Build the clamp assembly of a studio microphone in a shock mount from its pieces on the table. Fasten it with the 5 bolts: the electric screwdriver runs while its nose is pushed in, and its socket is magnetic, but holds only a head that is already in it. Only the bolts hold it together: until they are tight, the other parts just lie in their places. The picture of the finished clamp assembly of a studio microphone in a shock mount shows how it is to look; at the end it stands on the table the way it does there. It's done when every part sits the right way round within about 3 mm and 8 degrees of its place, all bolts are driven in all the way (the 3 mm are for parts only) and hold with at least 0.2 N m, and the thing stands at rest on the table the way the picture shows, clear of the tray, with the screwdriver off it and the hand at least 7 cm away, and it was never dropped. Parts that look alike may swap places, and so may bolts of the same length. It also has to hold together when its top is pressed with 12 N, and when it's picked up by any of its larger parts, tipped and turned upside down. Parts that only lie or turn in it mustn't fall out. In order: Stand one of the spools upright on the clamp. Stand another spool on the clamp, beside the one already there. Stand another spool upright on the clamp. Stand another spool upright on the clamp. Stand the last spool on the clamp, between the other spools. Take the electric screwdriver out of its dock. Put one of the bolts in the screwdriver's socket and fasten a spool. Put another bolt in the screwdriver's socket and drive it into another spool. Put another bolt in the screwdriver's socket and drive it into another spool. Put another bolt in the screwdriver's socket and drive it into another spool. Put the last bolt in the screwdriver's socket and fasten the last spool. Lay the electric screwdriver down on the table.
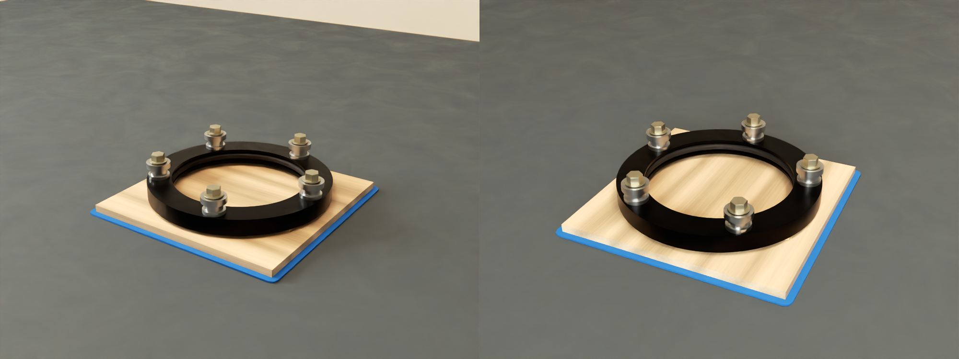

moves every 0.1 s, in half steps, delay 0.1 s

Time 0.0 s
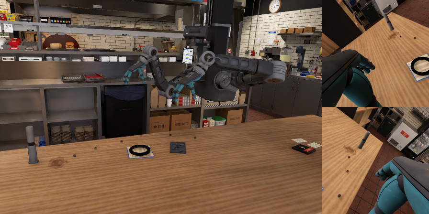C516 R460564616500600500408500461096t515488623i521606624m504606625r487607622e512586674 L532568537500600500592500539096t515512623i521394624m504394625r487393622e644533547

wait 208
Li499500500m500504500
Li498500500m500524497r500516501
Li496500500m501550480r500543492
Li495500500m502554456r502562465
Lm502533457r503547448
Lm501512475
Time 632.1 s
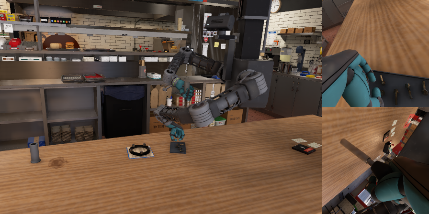C516 R545577584520525405590534528000t536564603i520537571m505538570r491534566e544523699 L531650589508598481416496445006t518468606i518438608m506456574r490459566e551582514

R515492513502484499500 L499504512502534495500
R508494507 L501504511502532495500
L502504508500528496500
L501504506501520497500
R500500500501500502500 L500504504501512497500
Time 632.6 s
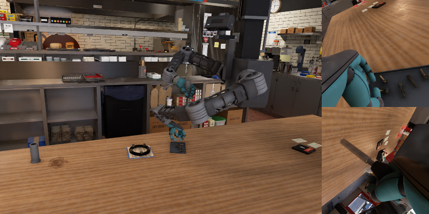C516 R548575586529525408587533536000t536564603i520537571m505538570r491534566e544521698 L531651591507598480404501472006t518468606i518438608m506456574r490459566e548582524

L500502500499506498500
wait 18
Rr499507480
hold
hold
hold
hold
Rr500508480
hold
hold
hold
hold
hold
hold
hold
hold
Rr501508480
hold
hold
hold
hold
hold
hold
hold
L500502500
L499504498
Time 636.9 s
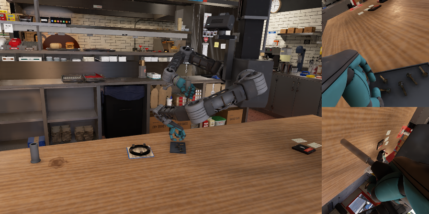C516 R548575586529525408587534536000t536564603i520537571m505538570r491534566e544521699 L531652592507598480403502475006t518468606i518438608m506456574r490459566e547582527

L501506497
L502508495
Ri501508480 L501510493
L501510493
L500510496
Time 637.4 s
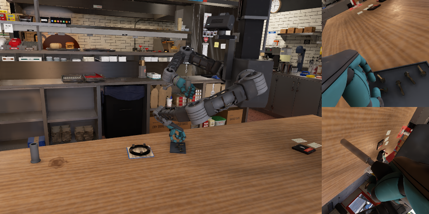C516 R548575586529525408587534536000t536564603i520537571m505538570r491534566e544521699 L531654590507598480403502475006t518468606i518438608m506456574r490459566e548583526

Rr500508480 L499510498e498496501
L500510500
L498510501
L500510500
L500508500
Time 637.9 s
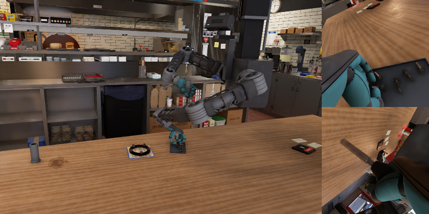C516 R548575586529525408587534536000t536564603i520537571m505538570r491534566e544521699 L531657590507598480403502475006t518468606i518438608m506456574r490459566e548583526

L500506500
L500506500
L500506500
Rm501505480 L500500500
L502498499
hold
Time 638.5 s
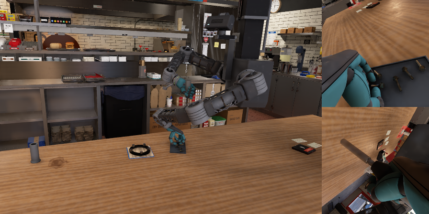C516 R548575586529525408587534536000t536564603i520537571m505538570r491534566e544521699 L531658590507598480403502476005t518468606i518438608m506456574r490459566e548584527

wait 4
Lt500499500i500501500
L500502500t500496499i500503499m500500498r500500499
L500504500t501494498i501505498m500500497r500500497
L500504500t500494497i501505497m500500497
Lt500496498i501504498m500500497r500500497
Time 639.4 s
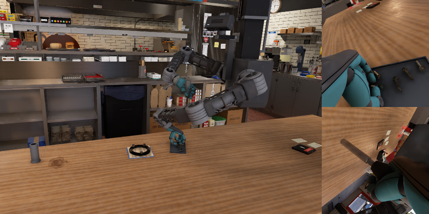C516 R548575586529525408587534536000t536564603i520537571m505538570r491534566e544521699 L531658590507598480403502475001t518465605i518441607m506456572r490459565e548584527

L500502500m500500497r500500497
L500502500t500498500i500502500m500500497
Li500502500m500500497r500500497
L500502500t500498500i500503500m500500497
Lt500497500m500500497r500499497
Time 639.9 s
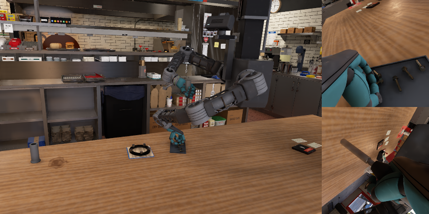C516 R548575586529525408587534536000t536564603i520537571m505538570r491534566e544521699 L532658590507598480403502476000t518460604i519444605m507456568r490459560e548584527

L500504500m500500497
Lt500498500m500499498r500499498
Lt500497500i501504499m500499498r500499498
L502502499
Lr500499499
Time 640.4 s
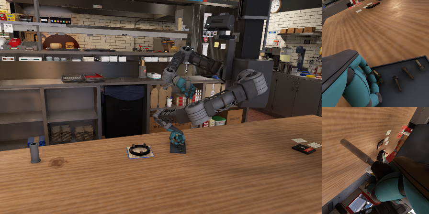C516 R548575586529525408587534536000t536564603i520537571m505538570r491534566e544521699 L531658590507598480403502476000t518460604i519445606m507456563r490458556e548584527

Lt500497499
hold
hold
Li500504498
hold
hold
hold
hold
hold
hold
hold
Rt498510494
hold
hold
hold
hold
hold
Rt498510493
hold
hold
hold
hold
Rr499507480
hold
hold
hold
hold
hold
Rr500508480
hold
hold
hold
Li501504497
hold
Rm500505480
hold
hold
Rr501508480
hold
Rm501505480
hold
hold
Lt500498500
hold
hold
hold
hold
hold
hold
hold
Rr500508480
hold
hold
hold
Li501505497
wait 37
Le504510500
Le513526500
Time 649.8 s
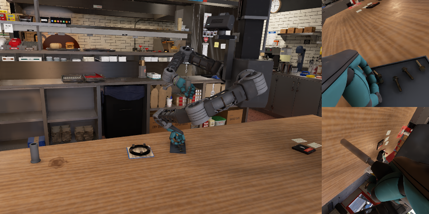C516 R548575586529525408587534536000t536564602i520537571m505538570r491534566e544521699 L532658590507598480403502476000t518460604i519445606m507455563r490457555e548584527

Le521538501
Le524542504
Le526544507
L500504500e528542511
Le523534511
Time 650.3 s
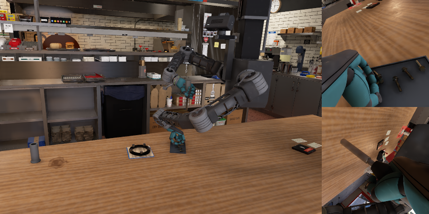C516 R548575586529525408587534536000t536564602i520537571m505538570r491534566e544521699 L532658590507598480403502476000t518460604i519445606m507455563r490457555e553593527

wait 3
Rr499508480
hold
Rt497510494
Li501506496
R497500499500504500500 L500502500t500492497i502510493m500500501r500500501
R491500500500508500500 L500498500t501486493i503515489e496494497
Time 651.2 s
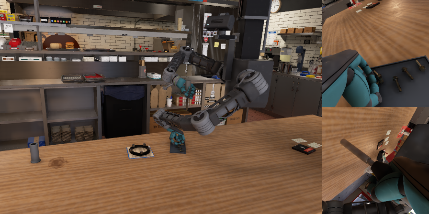C516 R548575586529525407587534536000t536564603i520537571m505538570r490534566e544521699 L532658590507598480403502476000t518460604i519445606m507455563r490457555e556597529

R483500497503516501500t498510494 L500490500i504516488
R474502493503524501500r500508480 L499482498t502486493e488482490
R469502491503530501500 L500474500501494497500m500500499e487476486
R464504491501534502500 L501470502500488496500t502486492e486476485
R462504490501536502500 L502472504499480494500i504517487r500500499
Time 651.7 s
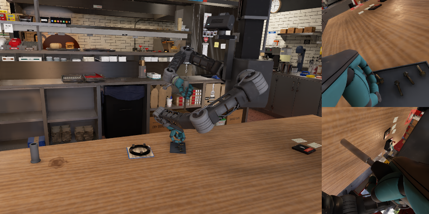C516 R541576584509526404592534518000t536564603i520537571m505538570r490534566e546521702 L532654590509598480404503473000t517459605i519445607m507455563r490457556e554594527

R463504489500538500500 L502478508499472489500
R463502487502538499500 L502480508500468487500
R464502486502536499500 L501484506499466485500
R464502484501536502500 L500484504499466485500e506502486
R464504486501538502500 L500484504499468485500
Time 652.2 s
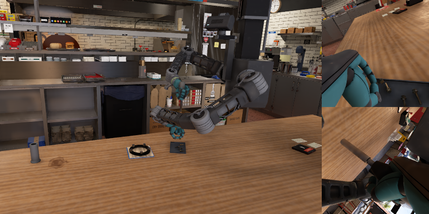C516 R529577581476525406593534485000t536564603i520537571m505538570r490534566e548522706 L533648592524596484416513447000t517459605i519445607m507455563r490457555e554594523

R463504487502538499500r501508480 L496484506498468483500
R461506488502536499500 L496488506499468480500
R459506484501536502500 L495488504499468480500
R460506482501538502500 L493488503498468481500
R463506483502536499500 L493488503498470481500
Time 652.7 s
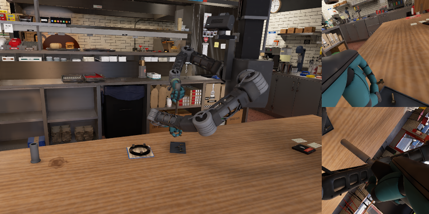C516 R517578577445525421582535454000t536564603i520537571m505538570r491534566e548521705 L533644594544590493439524425000t517459605i519445607m507455563r490457555e557595521

R464506484502536499500t498510493 L493488503499470480500
R461504483501538502500 L493488503498470479500
R460502482500538500500 L491488500498470479500
R459502480502536499500 L488490499498472479500
R461502479502536499500e482500458 L488492499498472477500
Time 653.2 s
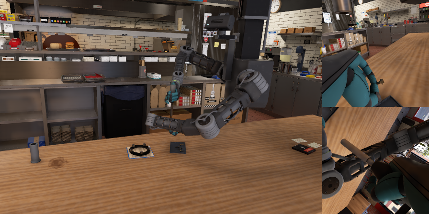C516 R505580574421525444561534428000t536564602i520537571m505538570r491534566e545520698 L531640595561579507468532411000t517459605i519445607m507455563r490457555e560598518

R462502481500536500500e482506458 L486490498499472476500
R461504483500536500500 L487490495499472476500
R460504482500536500500 L484490494499474476500
R457504481502538499500r500508480 L483488493500474473500
R460502482502536499500m501505480 L480490492500474473500
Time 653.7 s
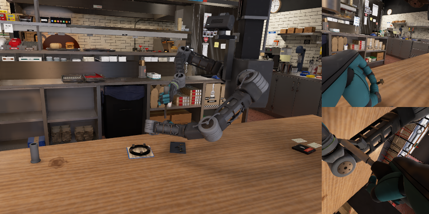C516 R494581570406524474533535412000t536564602i520536571m505538570r491534566e540521686 L528637595574564523500534406000t517459605i519445607m507455563r490457555e563600515

R464500482500532500500e492494442 L480494490500474473500
R474500488500524500500 L479494488502476472500t502486493
R483500493500516500500 L478494486502476472500
L475494485502476472500
R497500499 L476494483502478472500t502486492
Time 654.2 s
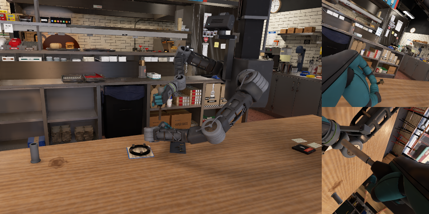C516 R486581567403524497512535407000t536564602i520536571m505538570r491534566e537521672 L522634592580543542531531410000t517459605i519445607m507455563r490457555e566602513

L475494481504478471500i504517486
L472494480504478471500
L473494477504478471500
R500498500501500497500 L473492476506480471500
L473494471506480471500
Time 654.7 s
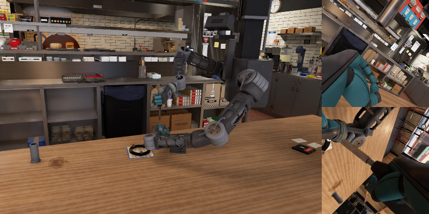C516 R486581567403524497512535407000t536564602i520536571m505538570r491534566e537521672 L515631587578519560556522420000t517459605i519445607m507455563r490457555e570604511

L474496468508480470500
L474496466508480470500
L475498468508480470500
Rr499508480 L474496468508482471500e517514498
L474498470509484473500
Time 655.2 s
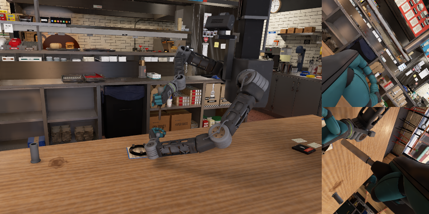C516 R486581567403525497512535407000t536564602i520536571m505538570r491534566e538520672 L507629579567494574574508433000t517459605i519445607m507455563r490457555e574606509

L480498477507488479500e512514505
L487498482505492487500
L494498492
L496500497
L498500501499500498500
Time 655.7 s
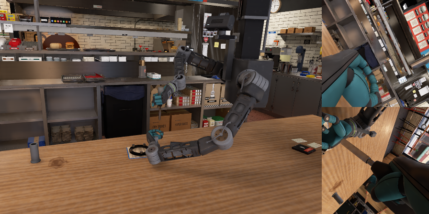C516 R486581567403525497512535407000t536564602i520536571m505538570r490534566e538520672 L503628574559481578580501440000t517459605i519445607m507455563r490457555e577609509

hold
L500500500500500500500
Rr500508480
hold
L500500500
hold
hold
hold
Rm502505480
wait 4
Ri501508480
Lt502486493
Rm501505480
hold
hold
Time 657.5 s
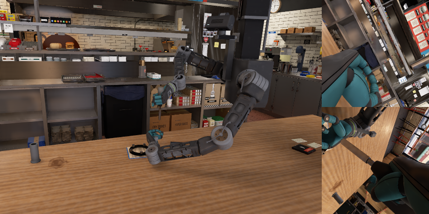C516 R486581567403525497512535407000t536564602i520536571m506538570r490534566e538520672 L503628575559481578580500440000t517459605i519445607m507455563r490457555e577609509

Li504517485
R500502500
R502510504
R503522510
R502538517
R501546520e491528509
R502542517 Le502504504
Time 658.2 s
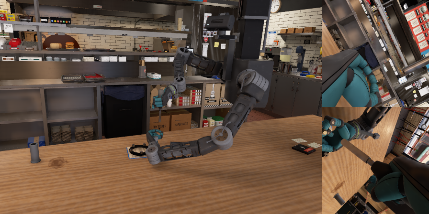C516 R486586569403525497512535407000t536564602i520536571m506538570r490534566e537524673 L503628575559481578580500440000t517459605i519445607m507455563r490457555e577609509

R503530512 Lt503487493
R503516505
hold
hold
Rm500505480
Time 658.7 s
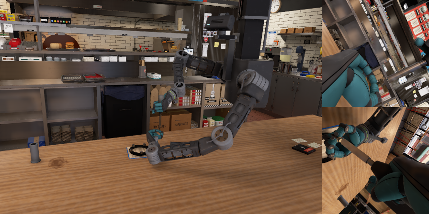C516 R487593572403524497512535407000t536564602i520536571m506538570r490534566e535529675 L503628575559481578580500440000t518459605i519445607m507455563r490457555e577610510

hold
hold
hold
hold
hold
Rm501505480
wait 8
Rm502505480
hold
hold
hold
hold
hold
Ri502508480
hold
Rm501505480
hold
hold
hold
hold
hold
Ri501508481
hold
hold
hold
Rm500505480
hold
hold
hold
hold
hold
R498500501
Rm501505480 L500500500500502500500
R498500501 L500500500500504500500
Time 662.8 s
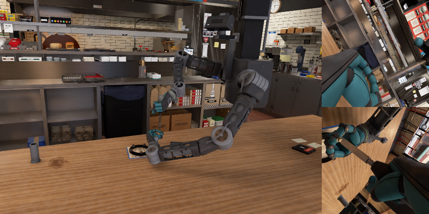C516 R486593572403524497512535407000t536564602i520536571m505538570r491534566e535529675 L503628575559481578580500440000t518459605i519445607m507455563r490457555e577610510

R497502499501498497500 L499500503500506500500
R497504499
R496502502500498500500i501508480
R498500501500498500500
hold
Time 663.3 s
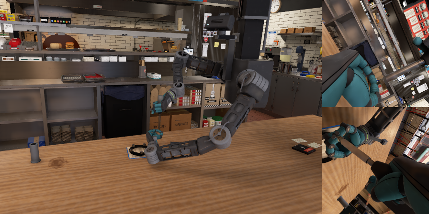C516 R486594572403525496513535407000t536564602i520536571m505538570r491534566e535529675 L503628575562481576578500437000t518459605i519445607m507455563r490457555e575609511

hold
hold
hold
hold
Rm502505480
hold
hold
Li504517484
hold
hold
Lt502487494
hold
Rm501505480
Ri501508481
hold
hold
hold
Lt503487494
hold
hold
hold
hold
hold
hold
Rm500505480
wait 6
Rm501505480
hold
R500500500
hold
R500502500
hold
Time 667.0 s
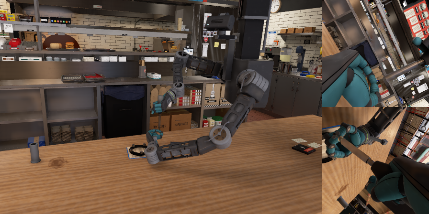C516 R486594572403525495514535407000t536564602i520536571m505538570r490534566e535529676 L503628575562481576578500437000t518459605i519445607m507455563r490457555e575609511

hold
R500500500
R500502500
R500504500m502505480
R500504500
R500504500
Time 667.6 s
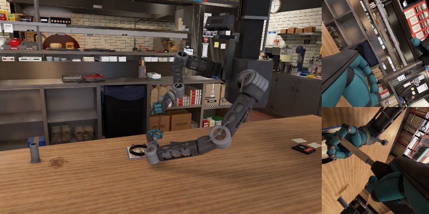C516 R486595572403525495514535407000t536564602i520536571m505538570r490534566e535530675 L503628575562481576578500437000t518459605i519445607m507455563r490457555e575609511

hold
R500502500
R500504500
hold
R502500499
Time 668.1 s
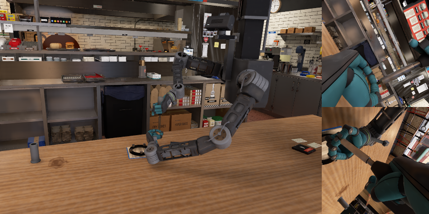C516 R486596572403525495513535407000t536564602i520536571m506538570r491534566e535531675 L503628575562481576578500437000t518459605i519445607m507455563r490457555e575609511

Rm501505480
R500500500
hold
hold
hold
hold
hold
Li504518484
hold
hold
hold
hold
hold
hold
Rm500505480
hold
hold
hold
hold
hold
Rm501505480 Lt502488495
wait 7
Li504518483
Rm502506480
hold
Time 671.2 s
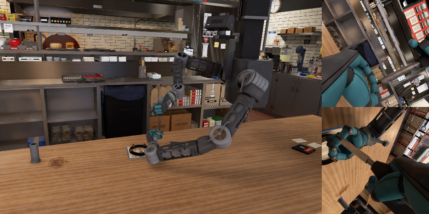C516 R486596572403525495514535407000t536564602i520536571m505538570r490534566e535531675 L503628575562481576578500437000t518459605i519445607m507455563r490457555e575609511

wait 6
Rm501505480
Rr501508480
hold
hold
hold
Rr500508480
R500500500500498500500
R502500499500496500500
R501500497499492498500
R500500496499488498500
R500500496502488499500 Li504517484
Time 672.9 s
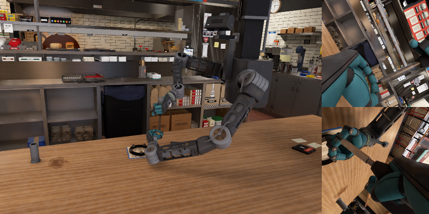C516 R486596571403525492516535408000t536564602i520536571m506538570r491534566e535531676 L503628575562481576578500437000t518459605i519446607m507455563r490457555e575609511

R503500496502490499500e502494504 Lt502492497i504515486r500500501
R501500497 Lt501494498i503512489m500500501
R500500500499500498500 Lt501496499i502509492m500500502r500501502
R499500503499506498500 Lm500500503r500501502
R500502504500510500500 Lt501495499i502510492r500501502
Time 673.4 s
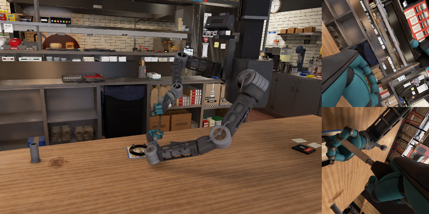C516 R486596570404525486522535409000t536564602i520536571m506538570r491534566e535531678 L503628575562481577578500437000t518460605i519445607m507455564r490457557e575609511

R499500503500512500500m500505480 Lt501491494i499505499m500500502
R499500503500512500500 Lt501493496i499502501r500500501
R500500500500498500500 L500500500t500496497i500501501m500501502r500500502
Lt500496498i500502500
R500498500499498498500 Lt500497499i500501500m500500502r500501502
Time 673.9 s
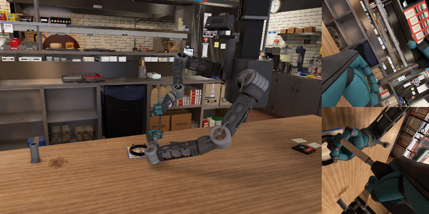C516 R486597572403525492517536408000t536564602i520536571m505538570r491534566e535531676 L503628574562481577578500437000t518458605i519448606m507456567r490458559e575609511

R499498498 Lt500498499m500500502
Li500501500r500501502
Rm501505480 Lm500500502
hold
hold
hold
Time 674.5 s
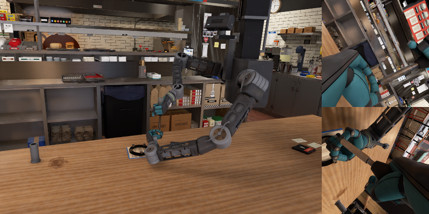C516 R486597571404525491518536408000t536564602i520536571m505538570r491534566e535531676 L503628575562481577578500437000t518458605i519449606m507456570r490459562e575609511

hold
hold
hold
hold
hold
Rm502506480
hold
hold
hold
hold
hold
hold
Rm501505480
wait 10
Rm500505480
hold
hold
hold
hold
hold
hold
Rm501505480
hold
hold
hold
hold
hold
hold
hold
hold
Rm502506480
hold
hold
hold
hold
hold
hold
Rm501505480
hold
hold
hold
hold
hold
hold
Rr499508480
hold
hold
hold
hold
hold
hold
Rm500505480r500508480
hold
hold
hold
L497500499
L496500495
Rm501505480 L496500495
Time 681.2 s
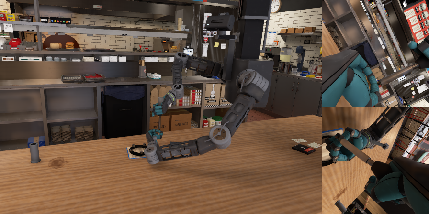C516 R486597571404525491518536408000t536564602i520536571m505538570r490534566e535531676 L502628574562481577578500437000t518458605i519449606m507456570r490459562e575609511

L496502495
Lt500497499i500502500
L499500498t500496498
Ri502508481 Lt500495498i500503499m500500499r500500499
Lt501494497i501504498
Li501505498
Rm502506480 Lt501493496m500500499r500499499
